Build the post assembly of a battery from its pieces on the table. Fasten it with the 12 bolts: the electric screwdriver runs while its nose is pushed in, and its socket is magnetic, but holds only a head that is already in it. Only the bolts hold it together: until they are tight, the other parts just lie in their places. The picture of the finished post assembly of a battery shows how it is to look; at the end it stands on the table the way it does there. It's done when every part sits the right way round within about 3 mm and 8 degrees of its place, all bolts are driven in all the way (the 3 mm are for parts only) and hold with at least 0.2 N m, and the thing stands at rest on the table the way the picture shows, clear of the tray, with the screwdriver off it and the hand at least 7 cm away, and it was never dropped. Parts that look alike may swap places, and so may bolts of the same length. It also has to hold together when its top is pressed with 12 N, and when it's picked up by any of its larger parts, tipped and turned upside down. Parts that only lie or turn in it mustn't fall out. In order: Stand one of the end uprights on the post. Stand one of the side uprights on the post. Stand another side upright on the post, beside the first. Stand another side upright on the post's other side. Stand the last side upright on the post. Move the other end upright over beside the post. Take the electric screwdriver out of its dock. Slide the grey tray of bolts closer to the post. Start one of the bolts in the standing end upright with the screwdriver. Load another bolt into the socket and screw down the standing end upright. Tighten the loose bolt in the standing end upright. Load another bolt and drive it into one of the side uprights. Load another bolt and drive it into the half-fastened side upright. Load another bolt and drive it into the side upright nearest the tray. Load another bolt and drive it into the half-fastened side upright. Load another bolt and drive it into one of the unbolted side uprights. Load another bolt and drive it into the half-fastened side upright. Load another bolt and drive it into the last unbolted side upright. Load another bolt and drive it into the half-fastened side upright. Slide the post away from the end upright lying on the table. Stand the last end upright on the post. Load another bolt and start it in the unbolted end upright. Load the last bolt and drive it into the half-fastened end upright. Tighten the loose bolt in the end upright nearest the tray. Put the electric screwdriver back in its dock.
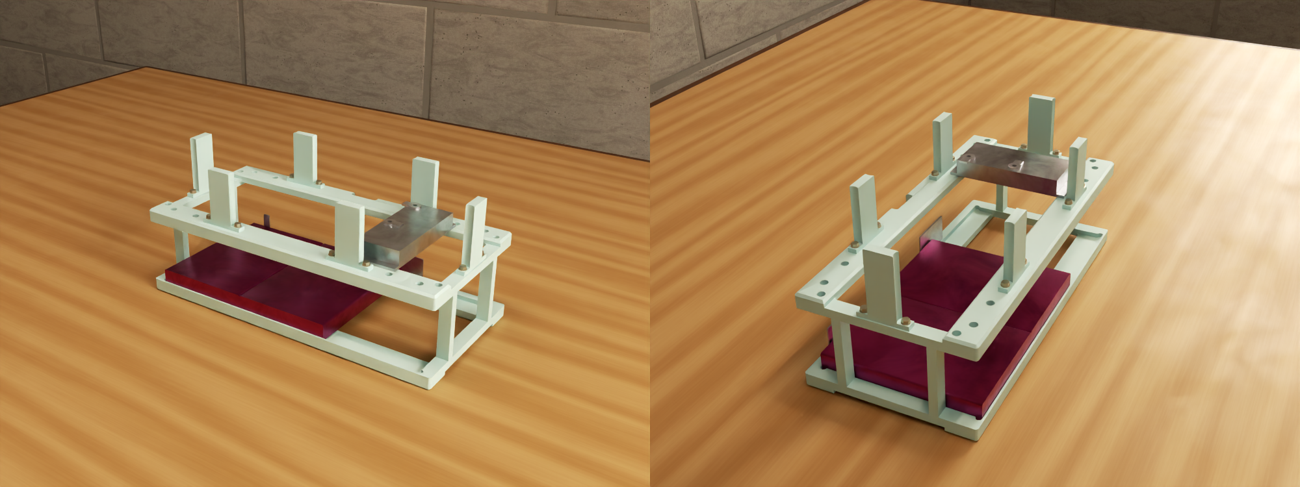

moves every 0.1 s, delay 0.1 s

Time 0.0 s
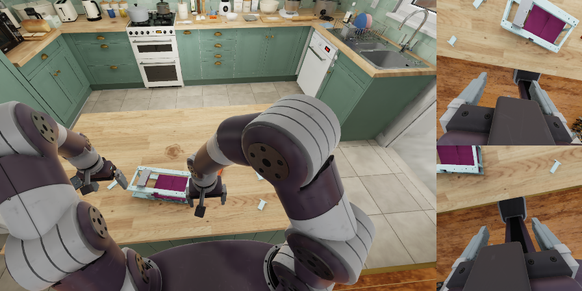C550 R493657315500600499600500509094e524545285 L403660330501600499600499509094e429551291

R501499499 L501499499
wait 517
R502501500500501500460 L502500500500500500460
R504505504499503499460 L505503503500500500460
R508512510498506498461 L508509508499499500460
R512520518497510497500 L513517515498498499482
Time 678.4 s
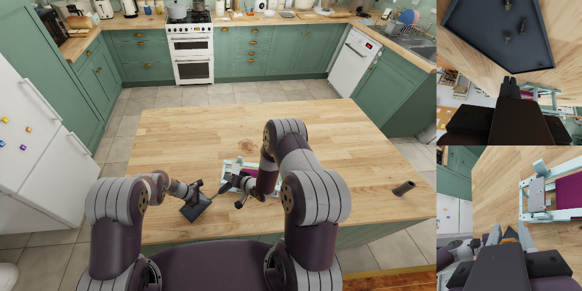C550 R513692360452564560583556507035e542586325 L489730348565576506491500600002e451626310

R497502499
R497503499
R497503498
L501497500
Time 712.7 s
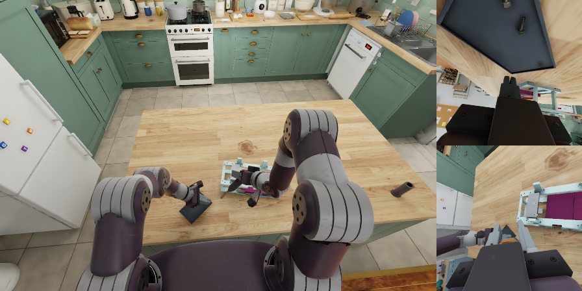C550 R521682358452565559586548517035e549577320 L489733348566575506490500600002e451627316

R489521504496507506500
R489519501497505505500
R491513499
R495507498
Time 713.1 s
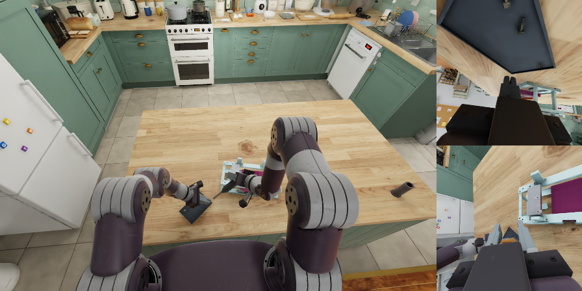C550 R517690360452564560583555508035e545584324 L489733348566575506490500600002e451627316

hold
R499499498
hold
hold
hold
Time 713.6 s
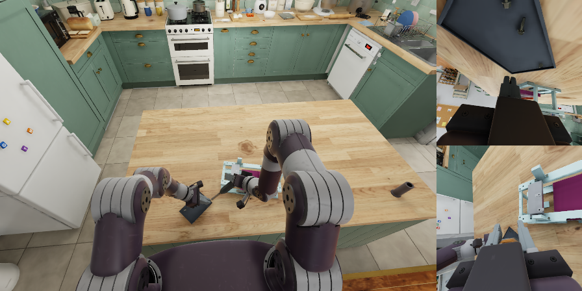C550 R516692360452564560583556507035e544587325 L489733348566575506491500600002e451627316

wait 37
R499501498
R497503498
R496504498
R497503498 L499498499
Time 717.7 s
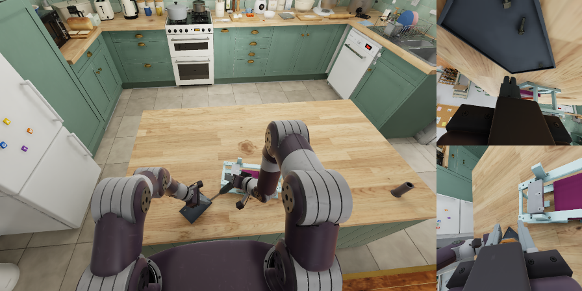C550 R515694360452564560583556507035e543588325 L489733348566575506491500600002e451627316

R498502498
L500499499
R499499499
R499499499
